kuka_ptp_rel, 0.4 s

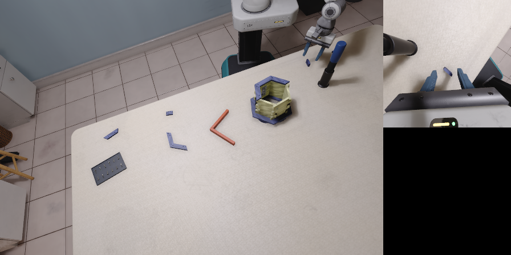R joints -34 31 119 -21 32 87, 459 215 68, 10 -16 -98, -59 -81 7, 51. Torso joints 455. Base. Camera 1335 -187 937, -51 -16 -85, -3 98 -17

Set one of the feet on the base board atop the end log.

PTP_REL {A1 -7.39, A2 5.47, A3 -5.31, A4 -12.19, A5 14.69, A6 41.49}
